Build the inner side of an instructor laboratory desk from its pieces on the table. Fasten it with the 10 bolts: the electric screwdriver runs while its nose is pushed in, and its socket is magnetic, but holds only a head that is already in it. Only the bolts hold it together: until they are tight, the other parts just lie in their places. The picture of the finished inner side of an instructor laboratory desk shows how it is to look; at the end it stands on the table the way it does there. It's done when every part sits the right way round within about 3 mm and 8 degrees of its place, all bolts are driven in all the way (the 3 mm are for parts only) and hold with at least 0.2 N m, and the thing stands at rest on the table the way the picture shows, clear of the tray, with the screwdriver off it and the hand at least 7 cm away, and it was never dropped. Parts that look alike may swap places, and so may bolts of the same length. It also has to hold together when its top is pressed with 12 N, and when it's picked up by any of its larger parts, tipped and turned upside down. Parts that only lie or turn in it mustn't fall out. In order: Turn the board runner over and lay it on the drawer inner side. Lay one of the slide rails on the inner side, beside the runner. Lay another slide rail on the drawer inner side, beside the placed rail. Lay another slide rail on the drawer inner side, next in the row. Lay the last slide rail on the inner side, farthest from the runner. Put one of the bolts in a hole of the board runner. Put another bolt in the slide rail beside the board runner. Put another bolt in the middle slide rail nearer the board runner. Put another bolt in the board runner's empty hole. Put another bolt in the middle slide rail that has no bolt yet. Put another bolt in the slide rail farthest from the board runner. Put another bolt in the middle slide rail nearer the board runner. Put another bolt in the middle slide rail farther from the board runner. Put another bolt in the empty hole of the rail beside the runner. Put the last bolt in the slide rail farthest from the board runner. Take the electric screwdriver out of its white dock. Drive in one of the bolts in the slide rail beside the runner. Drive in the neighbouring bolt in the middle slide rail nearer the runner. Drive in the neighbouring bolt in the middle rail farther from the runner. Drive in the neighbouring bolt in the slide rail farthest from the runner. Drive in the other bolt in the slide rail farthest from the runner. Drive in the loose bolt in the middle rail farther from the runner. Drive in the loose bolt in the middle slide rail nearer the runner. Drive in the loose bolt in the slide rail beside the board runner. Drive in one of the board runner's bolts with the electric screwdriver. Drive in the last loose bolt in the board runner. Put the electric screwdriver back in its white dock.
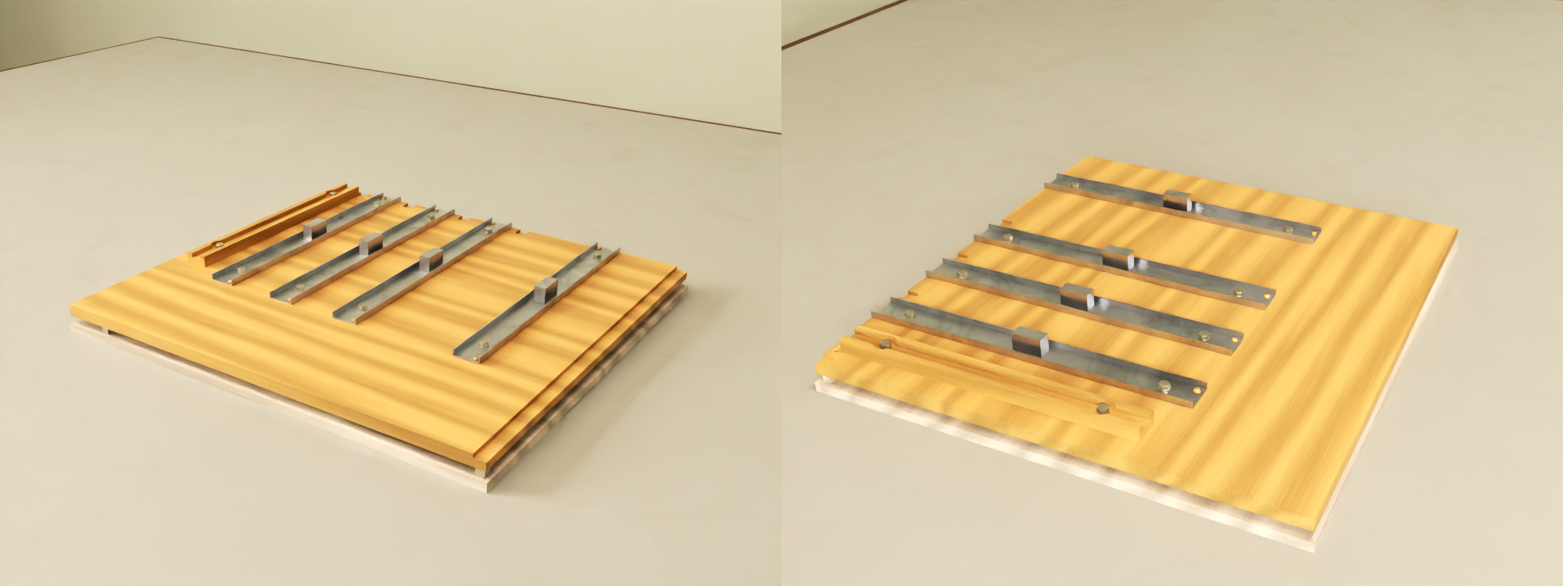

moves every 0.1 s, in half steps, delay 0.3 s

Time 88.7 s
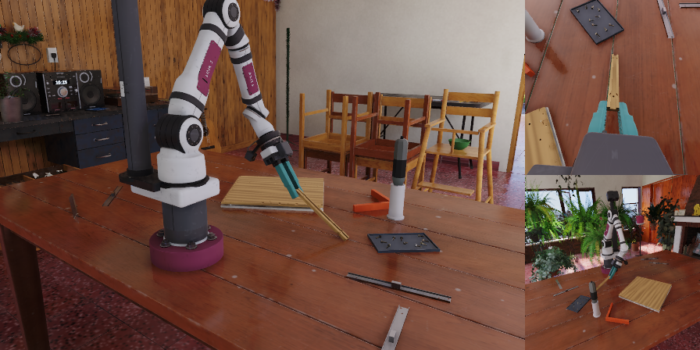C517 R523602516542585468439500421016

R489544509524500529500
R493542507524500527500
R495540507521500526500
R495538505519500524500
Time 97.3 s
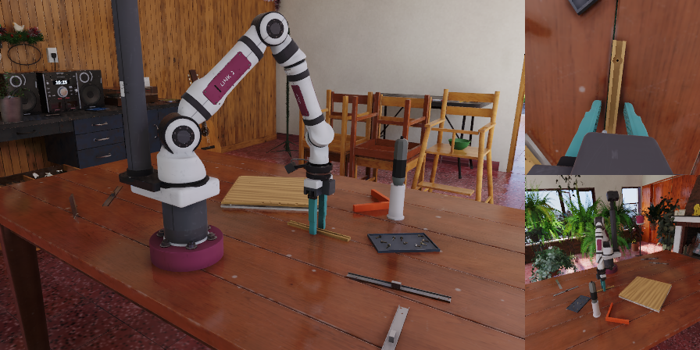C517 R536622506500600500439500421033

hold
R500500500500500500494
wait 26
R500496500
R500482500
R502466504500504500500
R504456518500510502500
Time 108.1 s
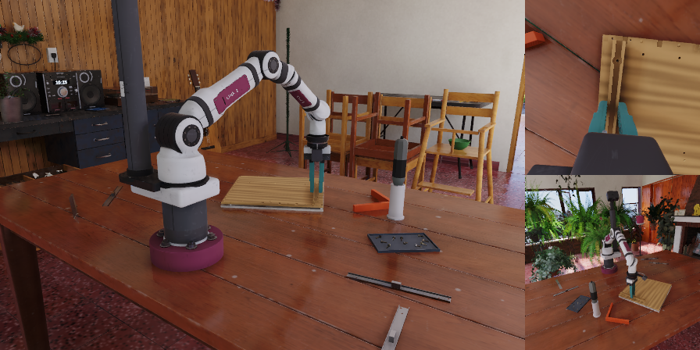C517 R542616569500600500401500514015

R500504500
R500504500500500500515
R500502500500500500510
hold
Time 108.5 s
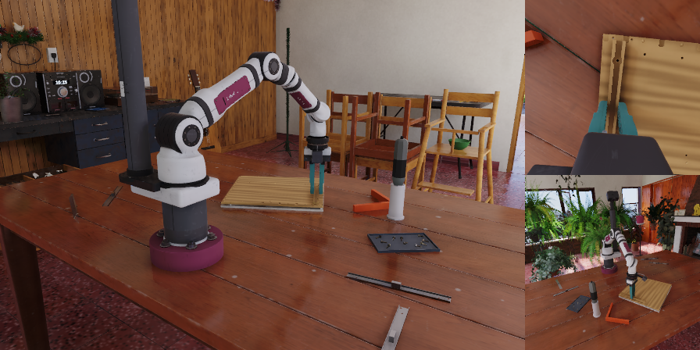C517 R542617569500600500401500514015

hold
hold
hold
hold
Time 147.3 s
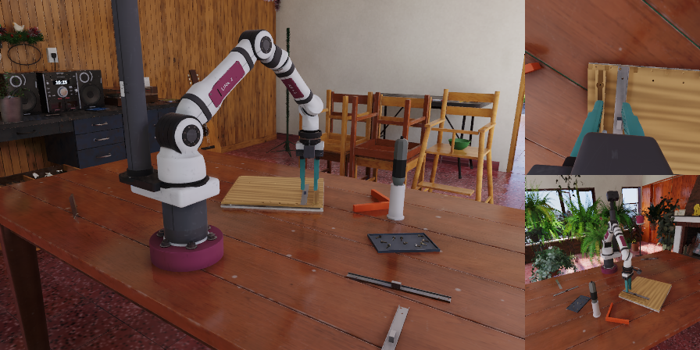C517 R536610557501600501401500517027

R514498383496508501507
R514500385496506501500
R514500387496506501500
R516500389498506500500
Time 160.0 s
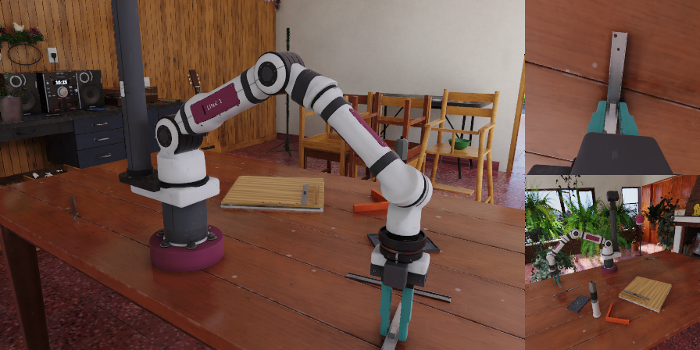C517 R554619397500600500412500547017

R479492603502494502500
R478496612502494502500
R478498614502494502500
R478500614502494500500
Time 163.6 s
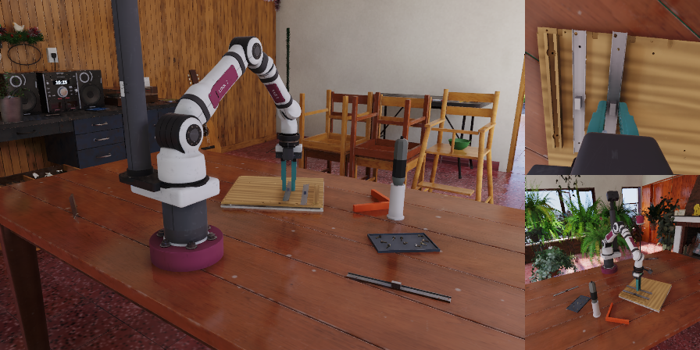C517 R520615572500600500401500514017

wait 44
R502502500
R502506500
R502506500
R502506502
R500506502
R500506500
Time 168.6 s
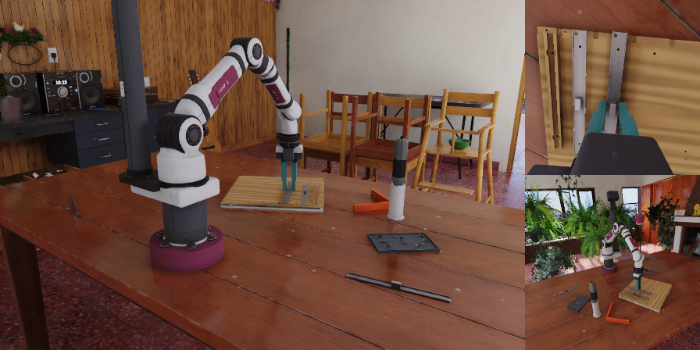C517 R520616572500600500401500514017

R500504500
R500504500500500500515
R500504500500500500510
hold
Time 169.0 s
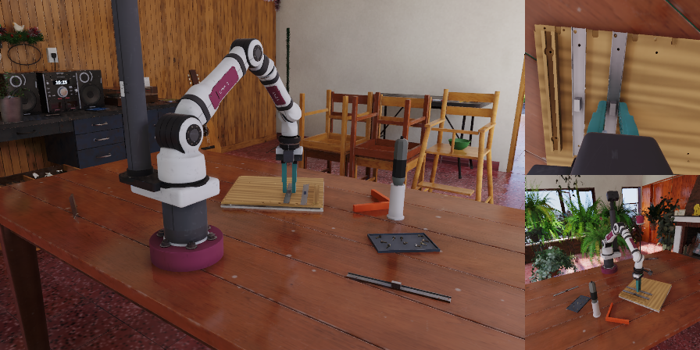C517 R521617573500600500401500514017

hold
hold
hold
hold
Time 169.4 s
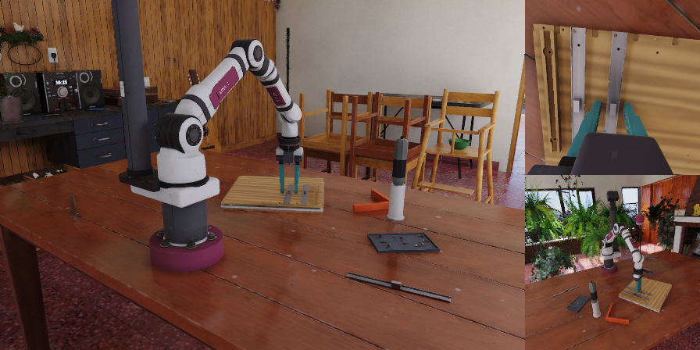C517 R521617573500600500401500514030

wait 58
R500498500
R501484496
R504470487500498500500
R514466464500490500500
R522472437500482500500
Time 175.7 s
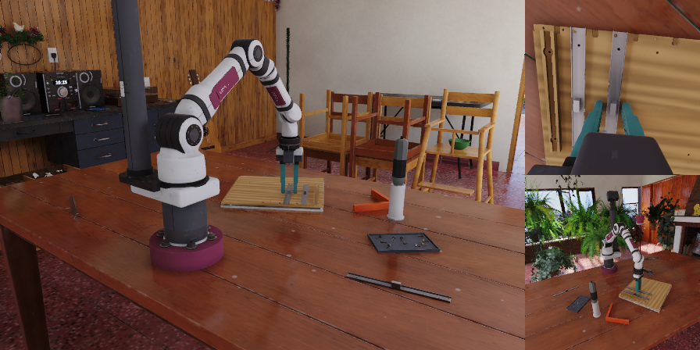C517 R521617573500600500401500514027

R529484414498478500500
R534494401498474500500
R535496393498472500500
R534494389498472500507
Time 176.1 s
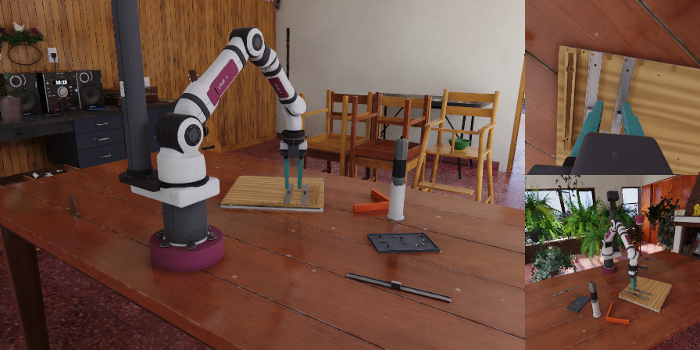C517 R524611563500600501400500505027

R532494389498472500500
R530496389498472498500
R531498391496472499500
R533500395496472501500
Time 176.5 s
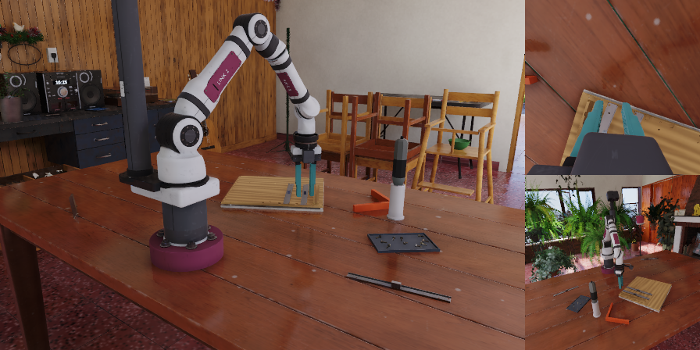C517 R531609540500600502401500485032

R535500393498472500500
R534498389498472500500
R534496389496472499500
R533494391496472499500
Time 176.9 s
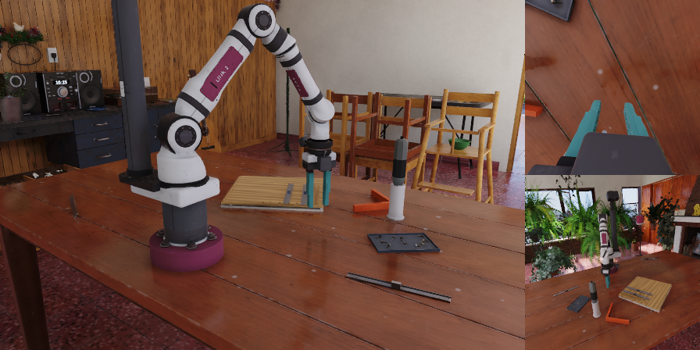C517 R538609517500600502406500465034

R535496393496470499500
R537498393496472501500
R537496391498472500500
R536494389498472498500
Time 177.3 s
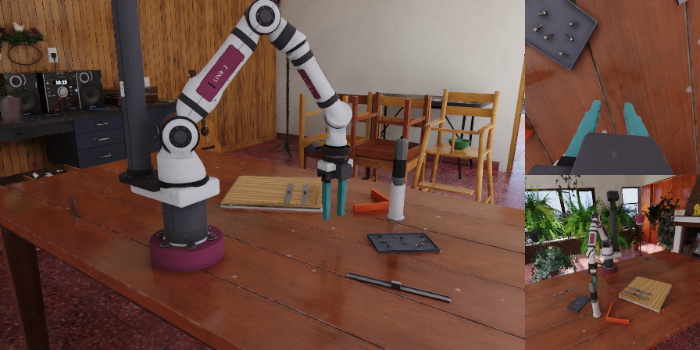C517 R545608494500600502416501446034

R536494389496472499500
R536496387496472499500
R536500387498472498500
R535500391498472498500
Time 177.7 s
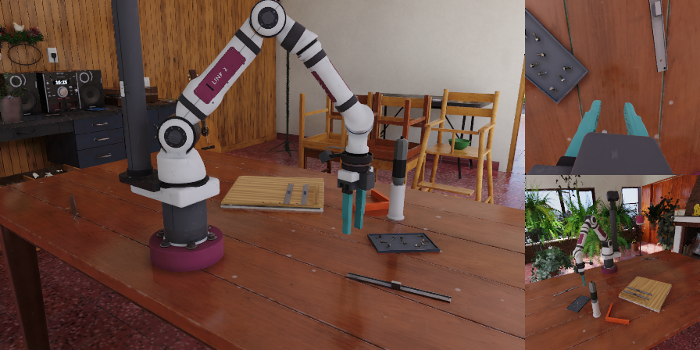C517 R552607471500600502428501430034

R534500399496474501500
R529502414496478501500
R519512443498486498500
R509520473498492498500
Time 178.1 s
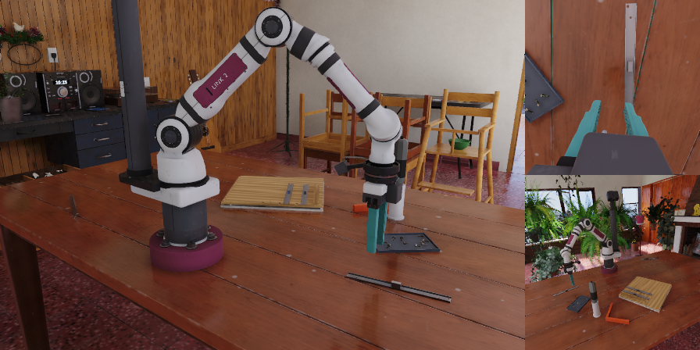C517 R560607448500600501444501417034

R505516491
hold
hold
R500500500
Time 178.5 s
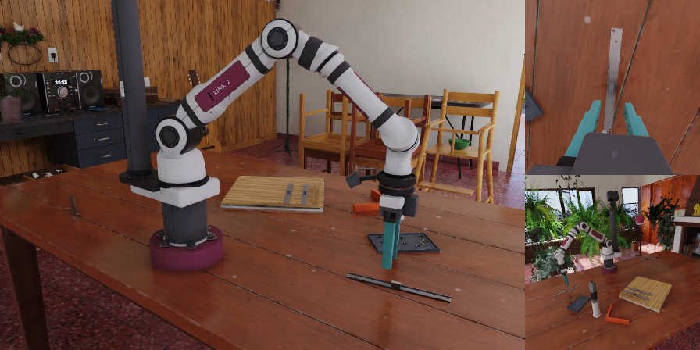C517 R563609438499600501452500412034

hold
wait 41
R502506500
R506520497
R512532497
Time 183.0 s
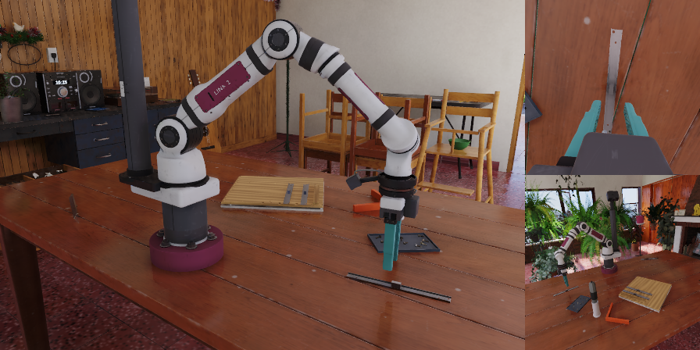C517 R563610438500600500452500412034

R518538496
R516536496
R510528497
R504520498
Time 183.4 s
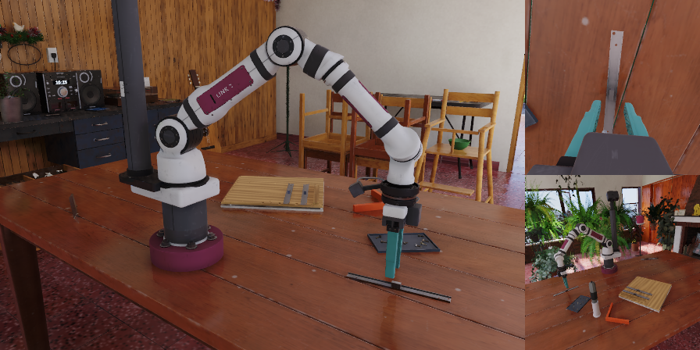C517 R564613437499600500452500412034

R500516498
R500512498
R500506498
hold
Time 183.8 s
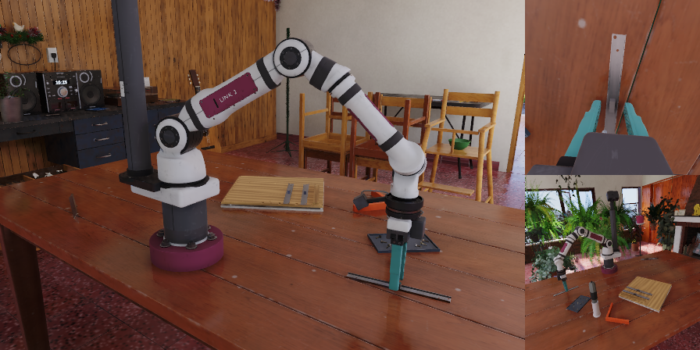C517 R567620437499600500452500412034

hold
R500500500500500500479
hold
hold
hold
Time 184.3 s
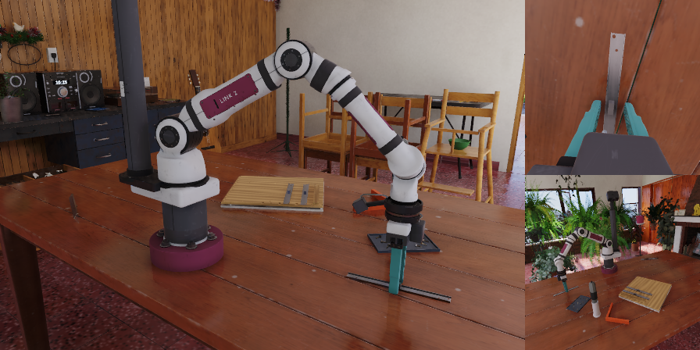C517 R566621436500600500452500412034

hold
hold
R500500500500500500494
hold
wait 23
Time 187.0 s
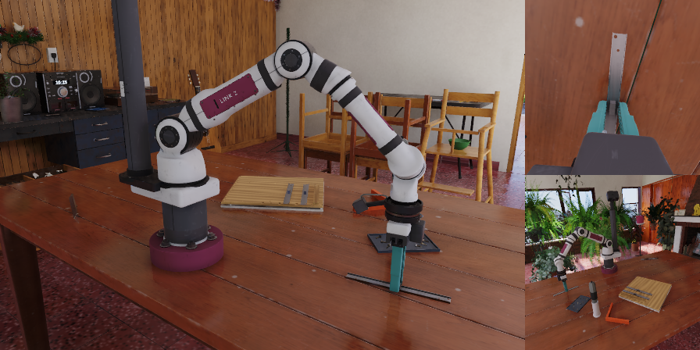C517 R566622436500600500452500412017

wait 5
R500494502
R501478504
R499462508500496500500
R491456523500490500500
R481460543500484500500
R470474566500472500500
R463488587500464502500
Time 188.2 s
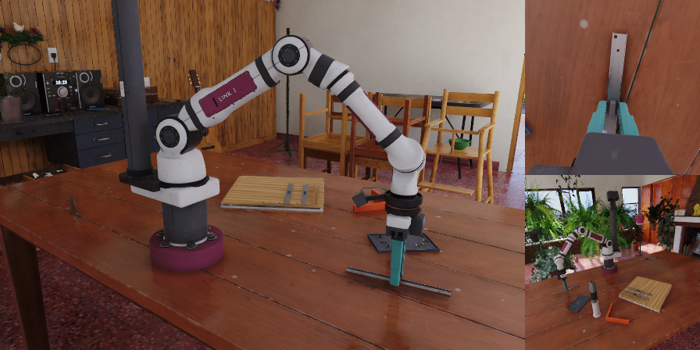C517 R566617437500600500453500412017

R460494600500460502500
R459496606502460502500
R457496604502460502500
R454496603502458502500
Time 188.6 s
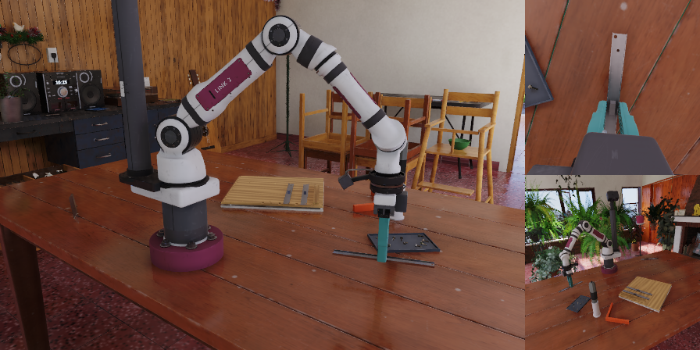C517 R561611450501600499470499404017

R454496603502458502500
R454496603502458502500
R456500602502460502500
R458502600502460502500
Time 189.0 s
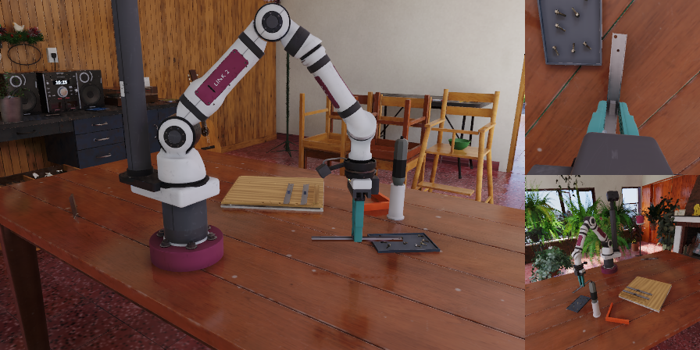C517 R552610472501600499500499400017

R456500598502458502500
R452496599504458501500
R452496601504460503500
R455498606502460504500
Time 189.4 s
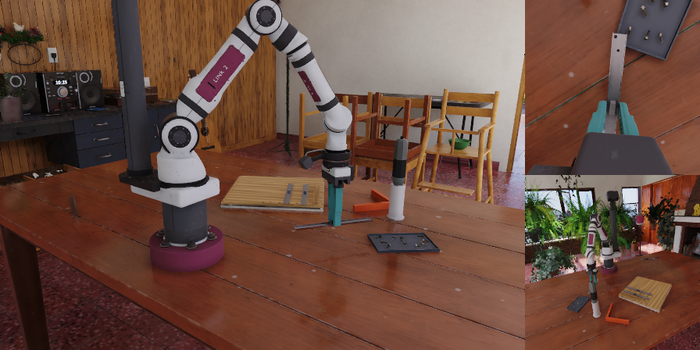C517 R543610494501600498530498404017

R455500608502458502500
R453500609502458502500
R453498609502458502500
R455498604504460501500
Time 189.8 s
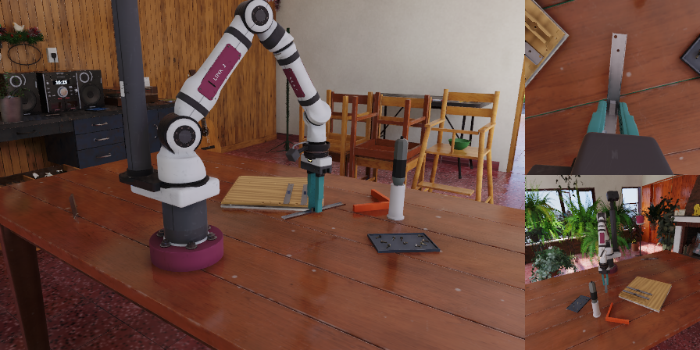C517 R533609515500600498557499418017

R456498600504460501500
R454500599502458502500
R456502598502458502500
R456504600502460502500
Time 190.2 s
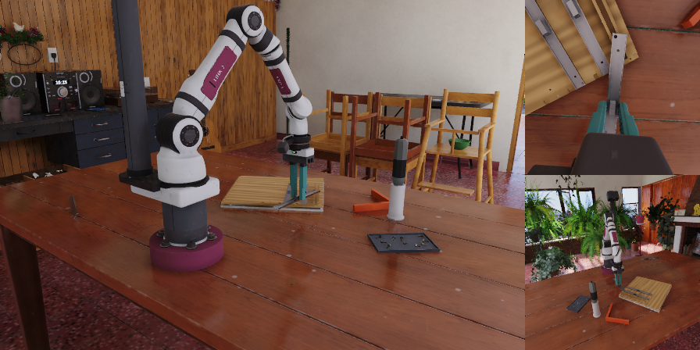C517 R524609537501600498579499438017

R458502598504460501500
R461502590504462501500
R472512568502472502500
R483522544502482500500
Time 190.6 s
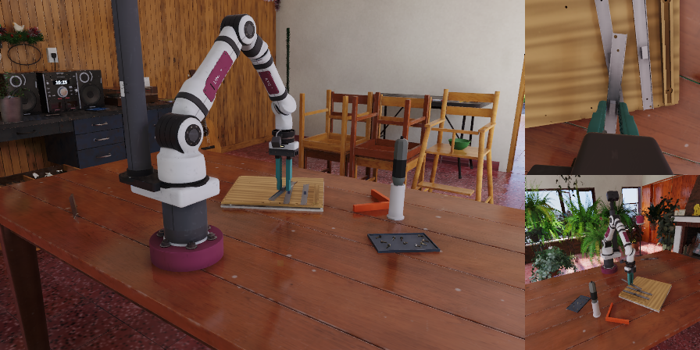C517 R515609558500600498593499464017

R493528523
R497526510502496500500
R500516502
hold
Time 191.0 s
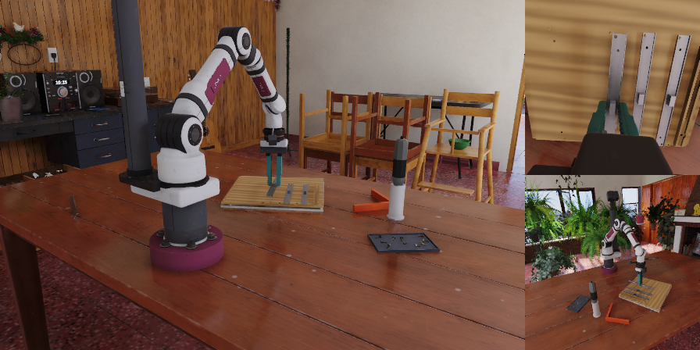C517 R509611573500600499599500485017

R500500500
hold
hold
hold
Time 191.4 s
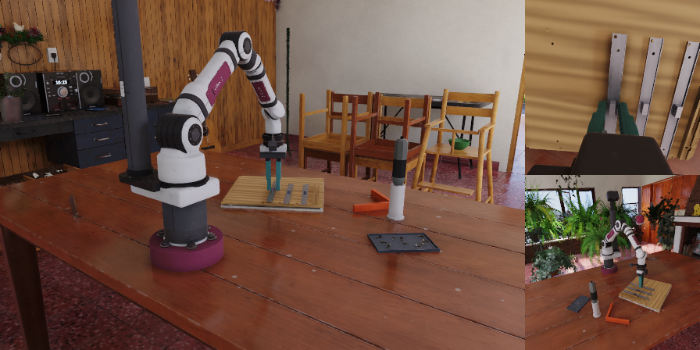C517 R508615574500600500599500486017

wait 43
R500502500
hold
R498502498
R498504498
R498506500
R500506500
R500504500
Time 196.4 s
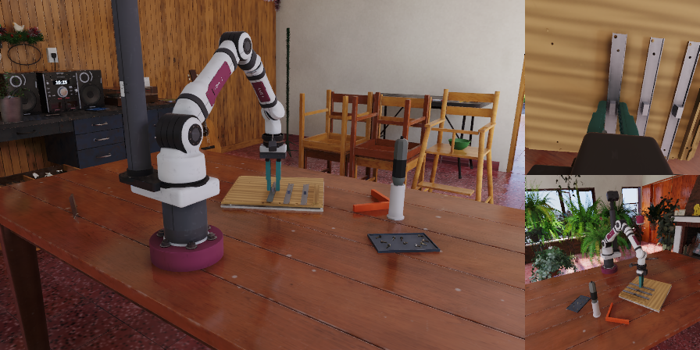C517 R508615574500600500599500486017

R500504500500500500514
R500504500500500500510
R500502500
hold
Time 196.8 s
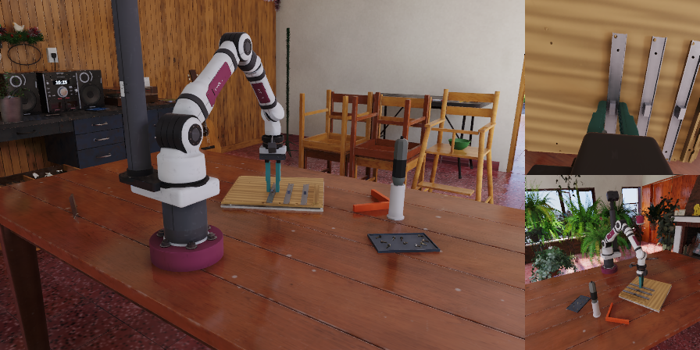C517 R508616574500600500599500486017

hold
hold
hold
hold
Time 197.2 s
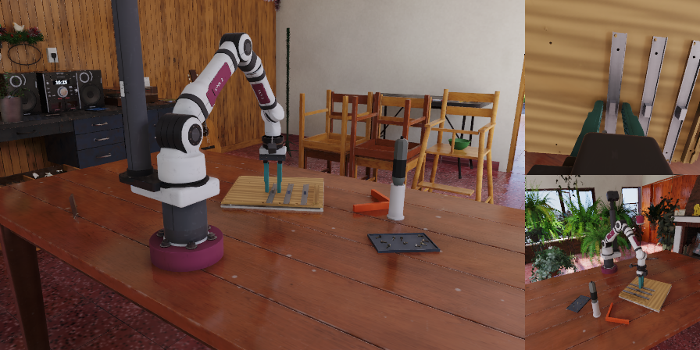C517 R508617574500600500599500486027

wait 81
R496488501
R492472501
R471466498500496502500
R445470493501492506500
R420480488501490508500
R403488484499488510500
R393494481499488510500
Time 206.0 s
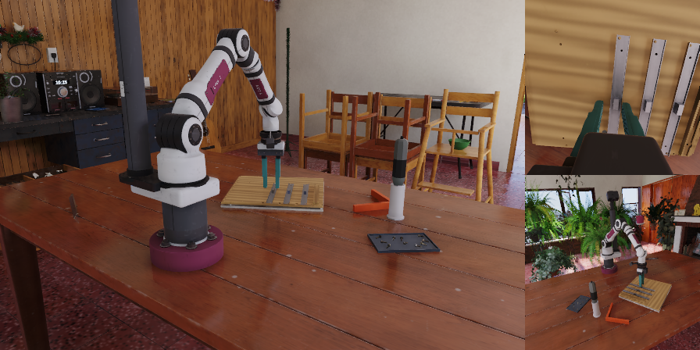C517 R505612574500600500599500487027

R387502482500488512500
R385504482500486512500
R385498480500486512487
R387496480498486512500
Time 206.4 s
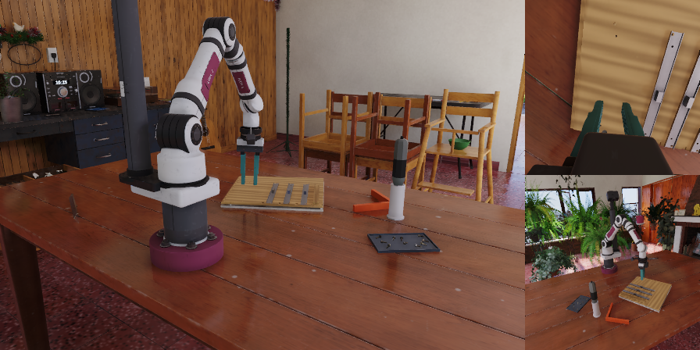C517 R486609571495600500600505496027

R391498483498486514500
R393500485498486514500
R396500487500488512500
R393500485500488512500
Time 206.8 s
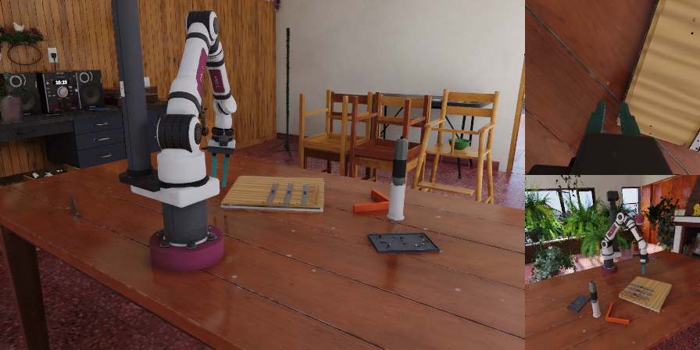C517 R462609567488599499599512505015

R393498483498486514500
R391498483498486514500
R391498483498486512500
R391498485498486512500
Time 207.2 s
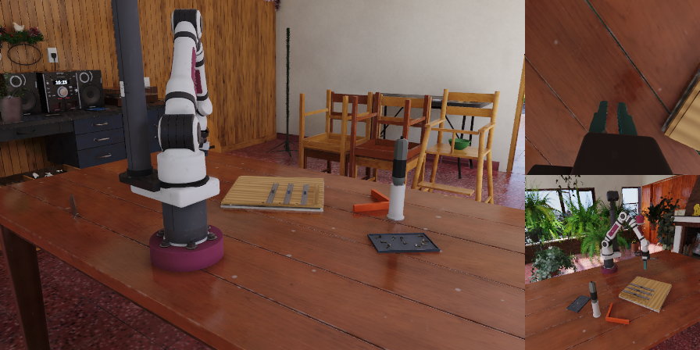C517 R439609564481598497597519515014

R393496485498488512500
R389492484498488512500
R385492484496486513500
R385492486496486513500
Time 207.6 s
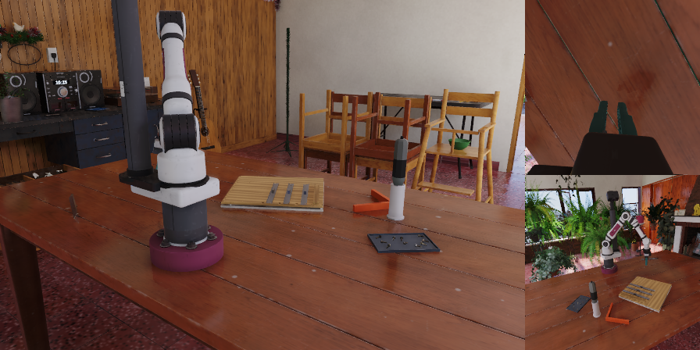C517 R419609561475597493594526523014

R389494486496488513500
R391494483496488513500
R393492483496486513500
R399496482498488512500
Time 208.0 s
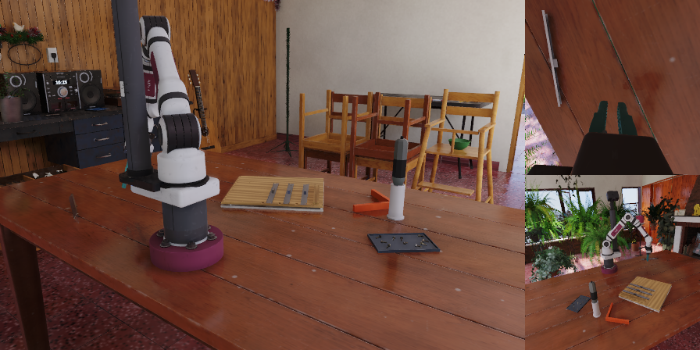C517 R393607557469594487588534532014

R407500483498490512500
R434510488497492508500
R465520494
R488518498
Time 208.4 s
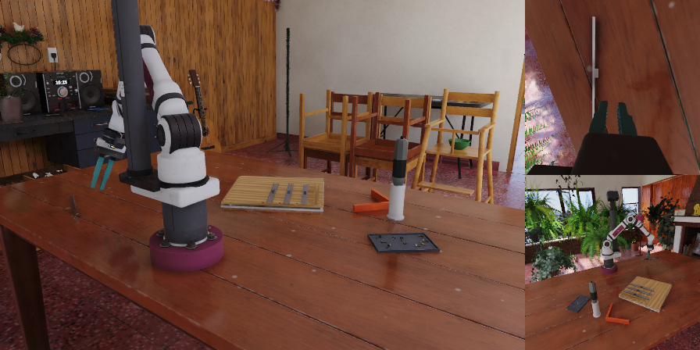C517 R371606554464591482582541539014

R496508501
hold
hold
hold
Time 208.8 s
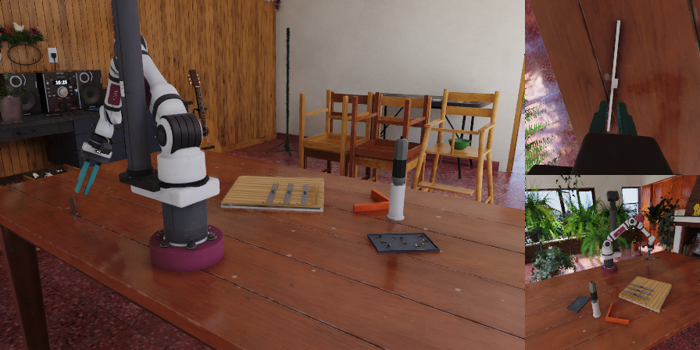C517 R362609552462590479580544542014

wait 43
R494516497
R485534492
R483538492
R485534494
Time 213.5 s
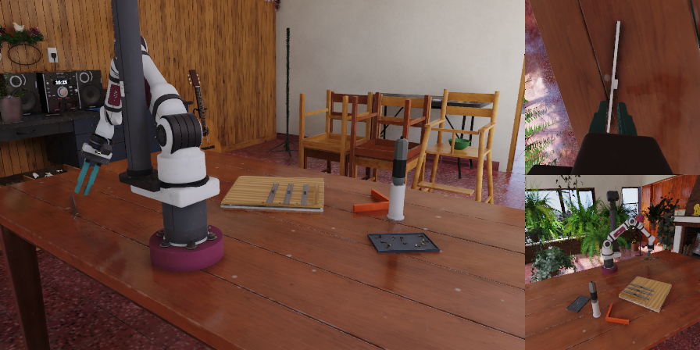C517 R362610552461590479580544542014

R487528494
R489522493
R494512497
hold
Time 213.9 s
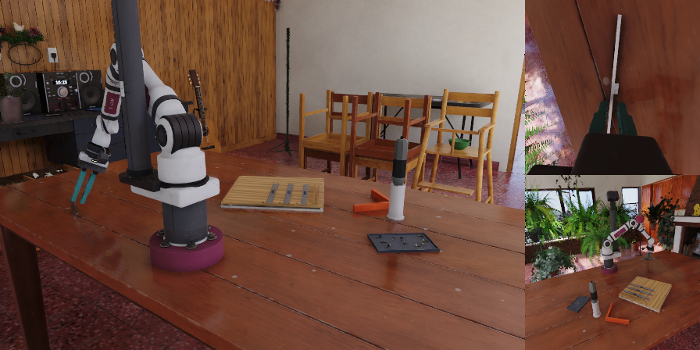C517 R358617551461590479580544542014

R500500500
R500500500500500500492
hold
hold
hold
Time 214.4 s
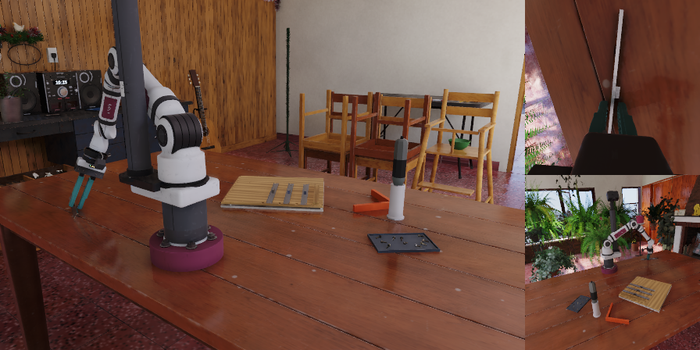C517 R357620550461590479580544542014

R502502500500500500497
hold
hold
R502502500500500500508
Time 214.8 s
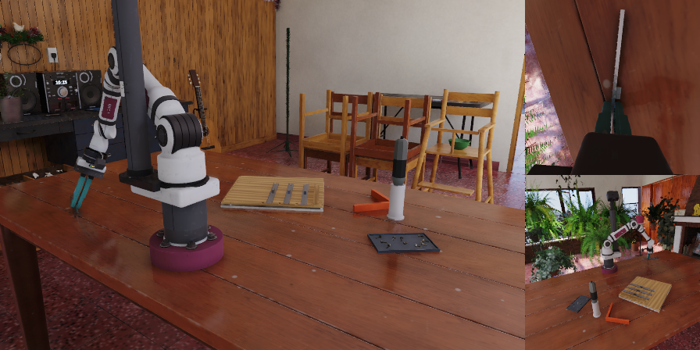C517 R357620550461590479579544542004

hold
hold
hold
hold
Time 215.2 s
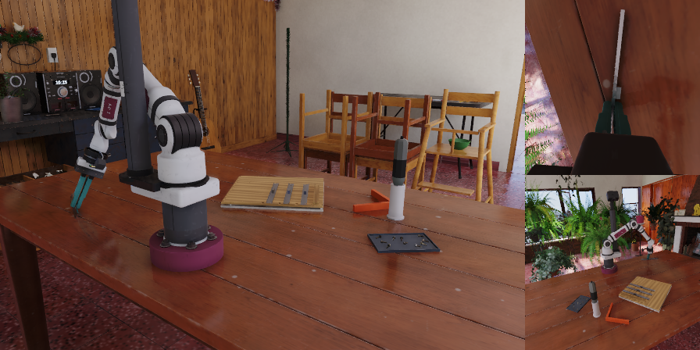C517 R357620550460589479579545541003

hold
R500502498500500500507
hold
hold
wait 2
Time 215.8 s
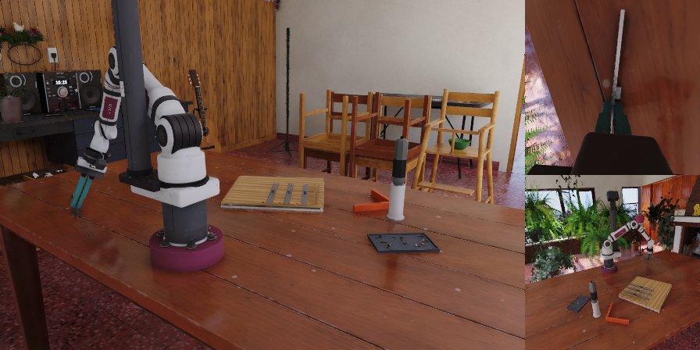C517 R357620550460589479579545541004

R500500498503500496500
R499494494506500487500
R499488490511500476500
R498484488516500468500
R498486486519500461500
